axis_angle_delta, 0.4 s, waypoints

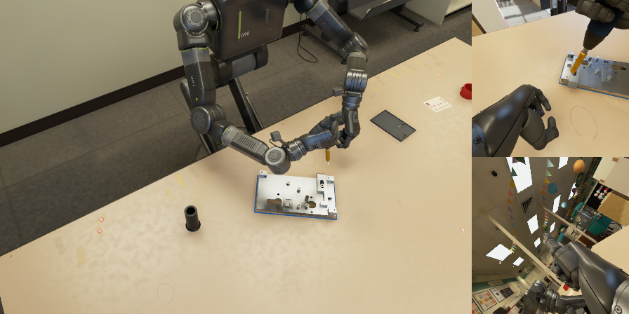R 537 -26 276, -46 85 27, 88 37 31, 0, tips 67 94 79, 22 36 73, 5 31 69, -11 27 64, -28 39 74. L 508 50 73, -26 -42 -87, -96 5 26, 5, tips 17 -32 107, 18 -62 108, 6 -43 74, -10 -40 66, -21 -39 59. Base. Camera 1072 -720 1057, -54 35 -77, 54 84 0

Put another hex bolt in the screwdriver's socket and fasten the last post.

right position: 5.5 -0.3 -1.4; rotation: -0.64 0.28 -0.72 15.3; thumb: -0.2 0.1 0.1; index: 0.1 0.1 -0.4; middle: 0.0 0.3 -0.6; ring: 0.0 0.2 -0.5; little: 0.0 0.0 -0.3
left position: 2.8 -3.6 -2.5; rotation: 0.97 -0.02 0.23 9.5; thumb: 0.0 0.0 0.0; index: 0.0 0.0 0.0; middle: 0.0 0.0 0.0; ring: 0.0 0.0 -0.1; little: 0.0 0.0 0.0
